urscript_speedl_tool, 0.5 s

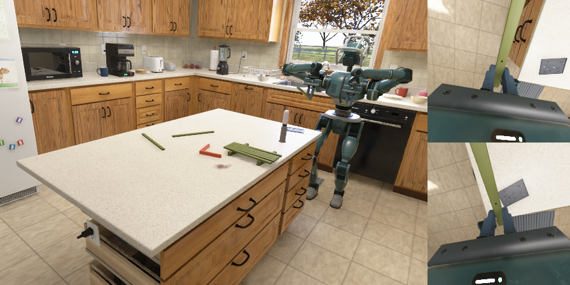R 710 355 2065, -11 98 -14, -80 0 60, 17. L 926 367 1905, -10 99 -13, -80 0 60, 17. Base. Camera 630, 2 34 94, 100 -6 0

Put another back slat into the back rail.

speedl(in_tool([0.000, 0.000, 0.000, 0.00, 0.00, 0.00]), a=5) # right
rq_move(255) # right
speedl(in_tool([0.000, 0.000, 0.000, 0.00, 0.00, 0.00]), a=5) # left
rq_move(255) # left
set_base([0.002, 0.047, -0.142])
